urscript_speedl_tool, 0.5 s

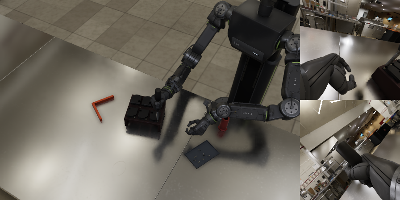R 38 1074 858, 9 -7 -99, -99 -14 -8, 0, tips 30 55 86, 16 30 60, 5 28 60, -7 25 57, -18 25 53. L 178 1232 861, -69 63 36, 36 -13 92, 3, tips 15 -28 91, 15 -50 92, 5 -37 62, -8 -34 55, -17 -32 50. Base. Camera 1326, 0 76 65, 100 0 0

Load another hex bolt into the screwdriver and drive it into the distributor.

speedl(in_tool([0.020, 0.001, 0.009, -0.05, 0.10, 0.40]), a=5) # right
rq_move(255) # right
set_thumb([0.002, -0.002, 0.001]) # right
set_index([0.000, 0.000, 0.000]) # right
set_middle([0.000, 0.000, 0.000]) # right
set_ring([0.000, 0.000, 0.000]) # right
set_little([0.000, 0.000, 0.000]) # right
speedl(in_tool([-0.085, -0.042, -0.026, -0.03, -0.65, 0.27]), a=5) # left
rq_move(250) # left
set_thumb([0.000, -0.002, 0.000]) # left
set_index([0.000, 0.000, 0.000]) # left
set_middle([0.000, 0.000, 0.000]) # left
set_ring([0.000, 0.000, 0.000]) # left
set_little([0.000, 0.000, 0.000]) # left
set_base([0.000, 0.000, 0.000])
